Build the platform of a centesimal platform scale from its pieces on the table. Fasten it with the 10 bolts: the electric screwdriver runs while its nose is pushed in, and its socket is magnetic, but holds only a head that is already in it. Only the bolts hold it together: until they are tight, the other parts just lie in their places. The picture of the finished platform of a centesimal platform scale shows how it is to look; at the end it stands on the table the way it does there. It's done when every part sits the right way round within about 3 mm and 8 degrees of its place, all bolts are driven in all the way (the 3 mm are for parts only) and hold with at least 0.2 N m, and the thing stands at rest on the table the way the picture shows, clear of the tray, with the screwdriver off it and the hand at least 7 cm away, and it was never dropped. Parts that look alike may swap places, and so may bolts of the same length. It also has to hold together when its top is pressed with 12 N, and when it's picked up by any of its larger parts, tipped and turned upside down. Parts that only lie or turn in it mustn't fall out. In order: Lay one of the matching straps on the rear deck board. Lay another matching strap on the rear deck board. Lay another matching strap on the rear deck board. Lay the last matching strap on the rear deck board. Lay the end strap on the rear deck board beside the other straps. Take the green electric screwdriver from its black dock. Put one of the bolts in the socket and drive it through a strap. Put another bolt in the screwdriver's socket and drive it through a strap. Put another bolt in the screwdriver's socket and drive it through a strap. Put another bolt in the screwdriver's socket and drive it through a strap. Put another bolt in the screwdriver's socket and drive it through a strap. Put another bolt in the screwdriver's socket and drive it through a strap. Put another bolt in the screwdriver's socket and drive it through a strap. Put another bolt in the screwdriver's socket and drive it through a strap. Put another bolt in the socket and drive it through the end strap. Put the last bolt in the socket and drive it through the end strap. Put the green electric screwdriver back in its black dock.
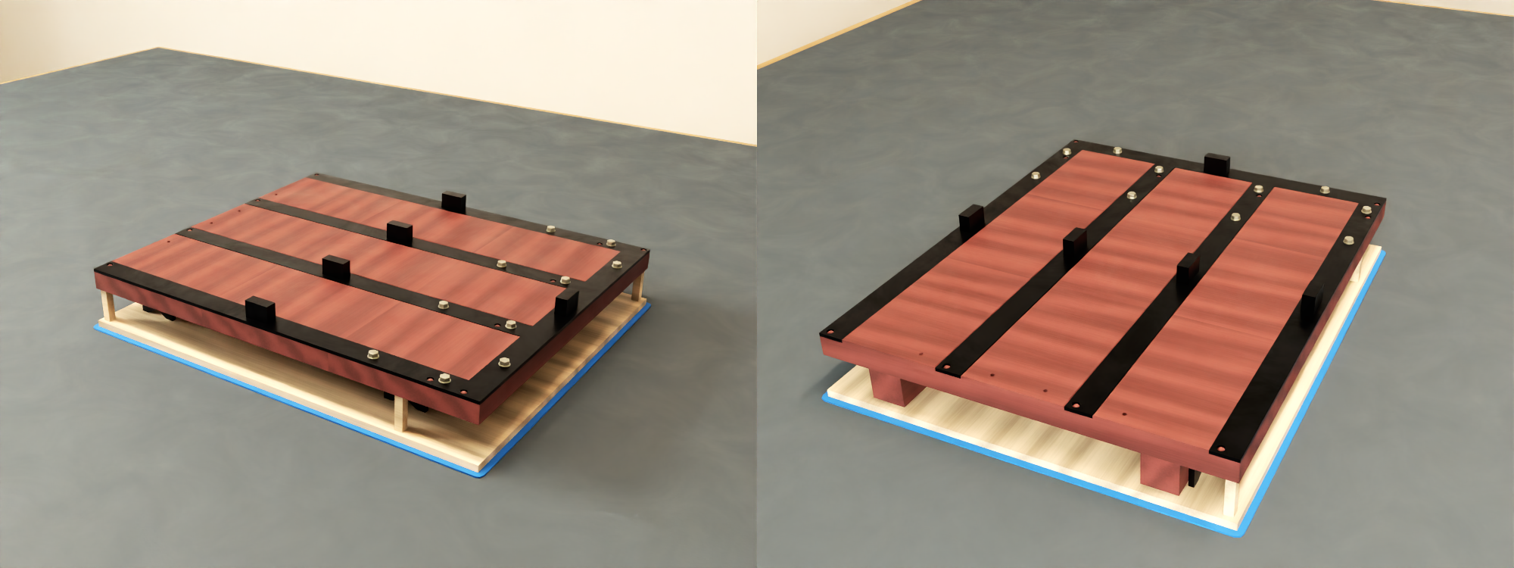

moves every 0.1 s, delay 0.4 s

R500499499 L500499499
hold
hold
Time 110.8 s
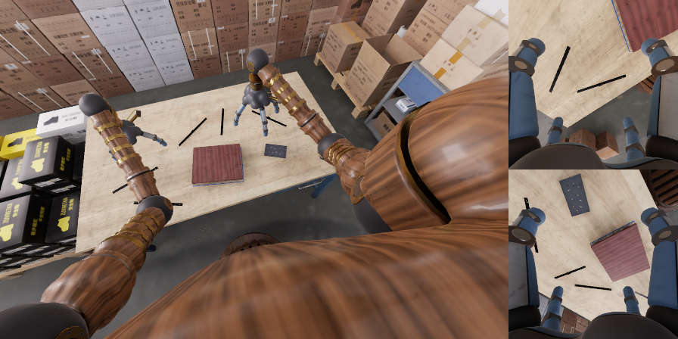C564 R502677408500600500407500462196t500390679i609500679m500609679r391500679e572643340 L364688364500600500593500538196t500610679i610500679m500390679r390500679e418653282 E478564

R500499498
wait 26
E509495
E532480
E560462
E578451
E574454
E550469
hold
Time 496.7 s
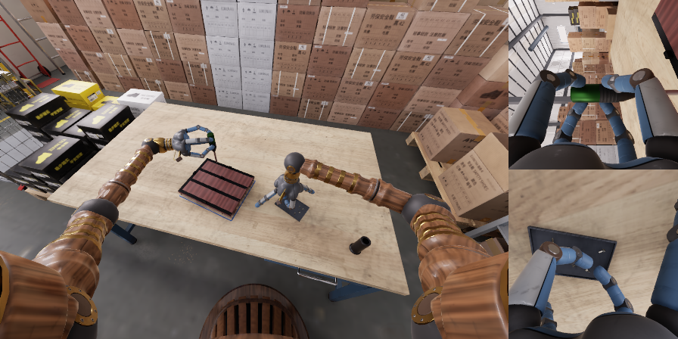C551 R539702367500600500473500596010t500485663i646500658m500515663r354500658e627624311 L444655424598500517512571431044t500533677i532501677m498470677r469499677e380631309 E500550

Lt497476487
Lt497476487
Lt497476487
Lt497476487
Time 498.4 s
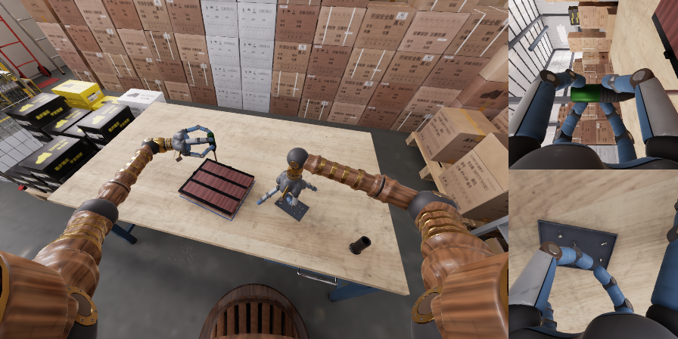C551 R541698368500600500473500596010t500485663i646500658m500515663r354500658e628622311 L444654424598501517512571431044t500533677i532501677m498470677r469499677e380631309 E500550

Lt497476487
Lt497476487
Lt497476487
Lt497476487
Lt497476487
Lt497476487
Lt497476487
Lt497476487
Lt497476487
Lt497476487
Lt497476487
Lt497476487
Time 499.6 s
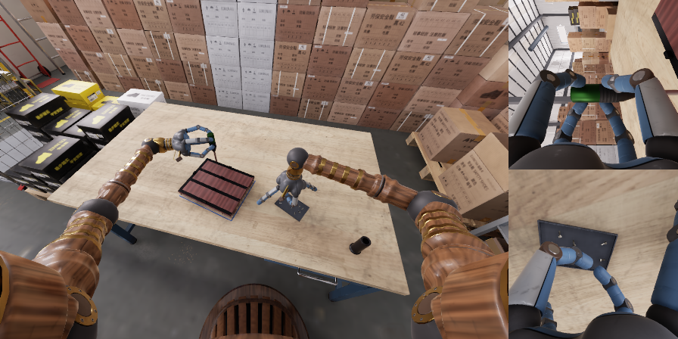C551 R541698368500600500473500596010t500485663i646500658m500515663r354500658e628622311 L444654424598501517512571431044t500533677i532501677m498470677r469499677e380631309 E500550

Lt497476487
Lt497476487
Lt497476487
Lt497476487
Lt497476487
Lt497476487
Lt497476487
Lt497476487
Lt497476487
R500499499501503500500 Lt497476487
R501500497500509500500 Lt497476487
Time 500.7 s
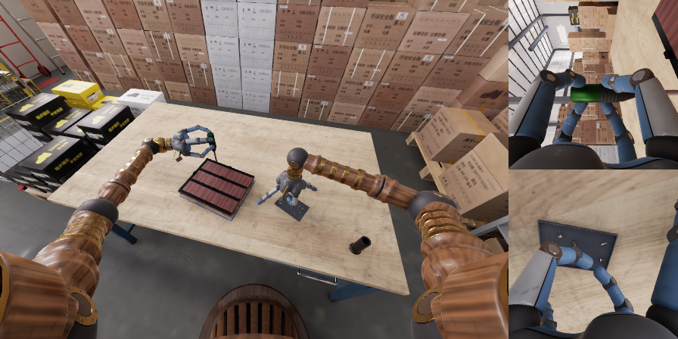C551 R541698368500600500473500596010t500485663i646500658m500515663r354500658e628622311 L444654424598501517512571431044t500533677i532501677m498470677r469499677e380631309 E500550

R502500494500517500500 Lt497476487
R503499492500524500500 Lt497476487
R503499491500528500500 Lt497476487
R503500491500531500500e496517488 Lt497476487
R504500491500531499500 Lt497476487
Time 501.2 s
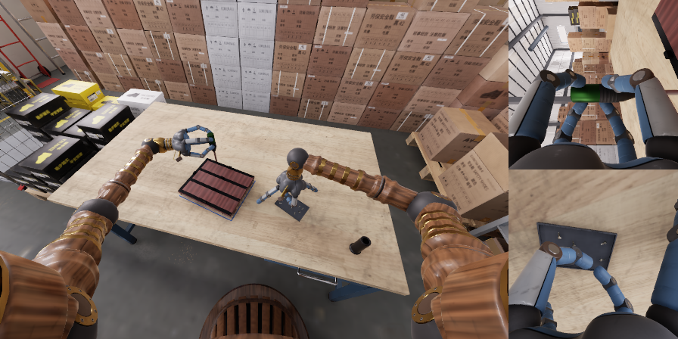C551 R541698367500600500480500598010t500485663i646500658m500515663r354500658e628623311 L444654424598501517512571431044t500533677i532501677m498470677r469499677e380631309 E500550

R504499490500531499500 Lt497476487
R503499490500531500500 Lt497476487
R503500491500531500500e492519485 Lt497476487
R503500491500531499500e493516487 Lt497476487
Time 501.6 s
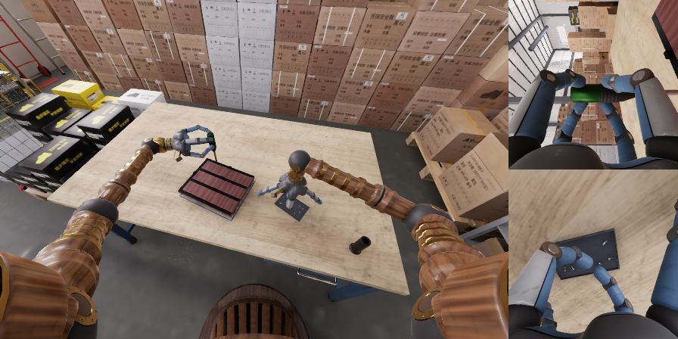C551 R542698364500600500528500596010t500485663i646500658m500515663r354500658e627632303 L444654424598501517512571431044t500533677i532501677m498470677r469499677e380631309 E500550

R503500491500531499500e499505493 Lt497476487
R504500491500531500500e506496498 Lt497476487
R504500491500530500500e507496498 Lt497476487
R503500491500528500500 Lt497476487
